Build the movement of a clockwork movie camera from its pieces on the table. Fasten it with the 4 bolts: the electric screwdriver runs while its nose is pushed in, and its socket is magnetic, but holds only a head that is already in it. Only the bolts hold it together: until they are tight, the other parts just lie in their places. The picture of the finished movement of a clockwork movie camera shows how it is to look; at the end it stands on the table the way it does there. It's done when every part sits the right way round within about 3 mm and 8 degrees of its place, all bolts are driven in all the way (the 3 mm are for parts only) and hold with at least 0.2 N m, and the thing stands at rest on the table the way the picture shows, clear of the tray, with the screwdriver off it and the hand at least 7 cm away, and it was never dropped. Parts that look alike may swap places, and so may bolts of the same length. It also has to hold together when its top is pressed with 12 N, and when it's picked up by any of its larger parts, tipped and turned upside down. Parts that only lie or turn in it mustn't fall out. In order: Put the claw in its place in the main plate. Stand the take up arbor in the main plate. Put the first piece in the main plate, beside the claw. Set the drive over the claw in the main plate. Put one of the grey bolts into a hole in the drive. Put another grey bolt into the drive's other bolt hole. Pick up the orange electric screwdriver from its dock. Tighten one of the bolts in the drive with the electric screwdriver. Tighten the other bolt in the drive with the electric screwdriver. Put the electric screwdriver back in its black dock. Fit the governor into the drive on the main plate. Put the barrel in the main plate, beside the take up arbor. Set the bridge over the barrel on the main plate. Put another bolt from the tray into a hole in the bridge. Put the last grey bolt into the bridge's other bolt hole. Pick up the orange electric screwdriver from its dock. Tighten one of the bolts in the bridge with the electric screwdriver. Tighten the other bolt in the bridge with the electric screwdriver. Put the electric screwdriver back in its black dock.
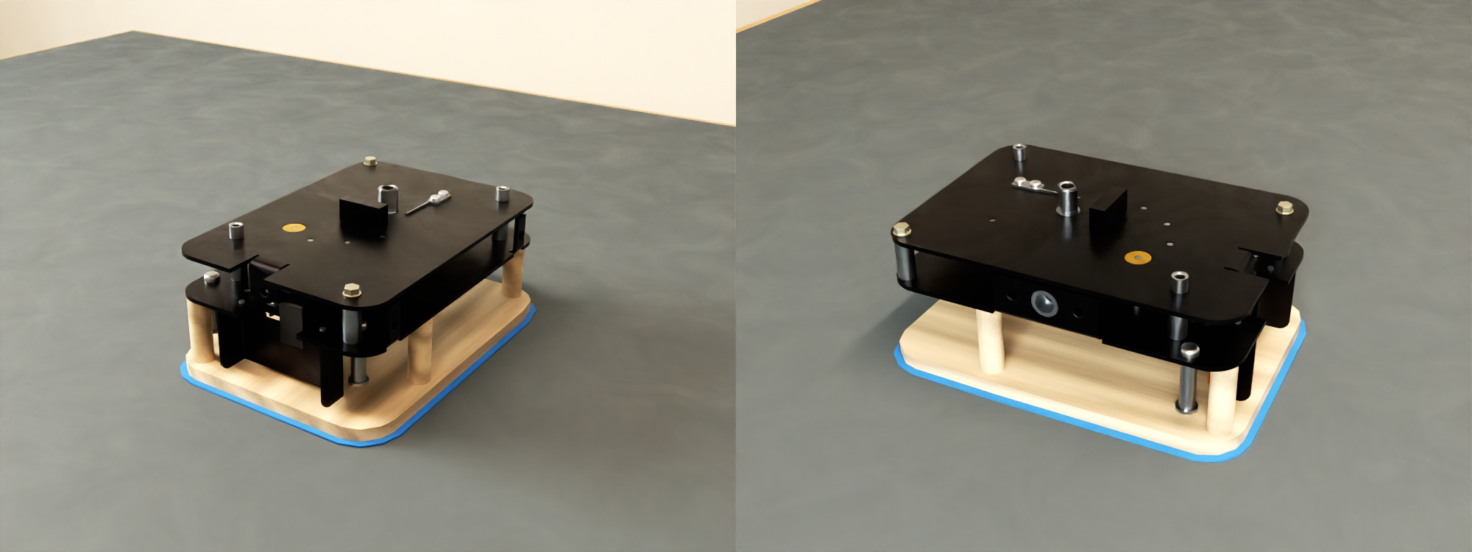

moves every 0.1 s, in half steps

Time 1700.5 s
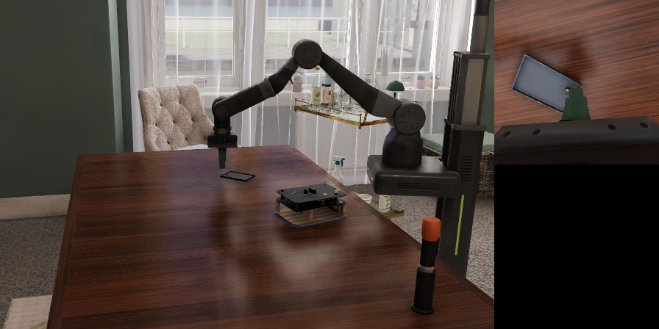C516 R475650768500600499401500489000e551540755

R500506504
hold
hold
hold
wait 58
R502504499
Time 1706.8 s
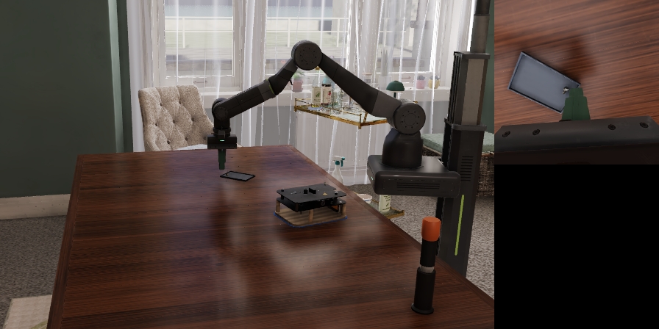C516 R475651769500600500401499488000e551540755

R503508501
R503514501500498500500
R503520501
R503518501500498500500
R505512502
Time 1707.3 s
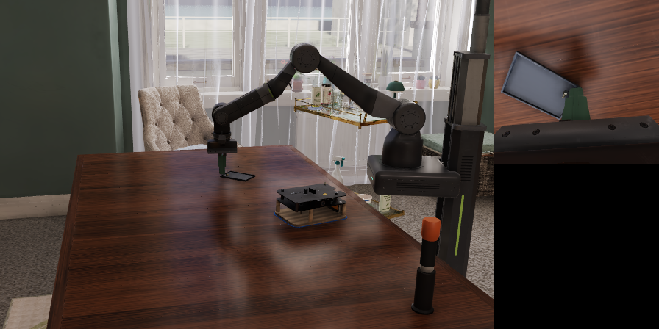C516 R475656769500600500401500487000e550543755

R508506503
R511502503
R511498503
R510494502
R504490500
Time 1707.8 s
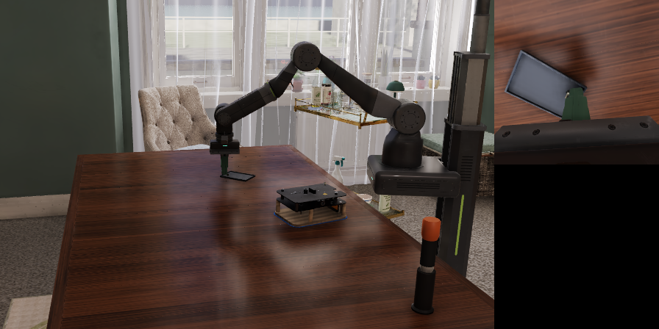C516 R478656769500600500401500487000e550541755

R497482499
R491476500
R489476501
R491480500
R493484499
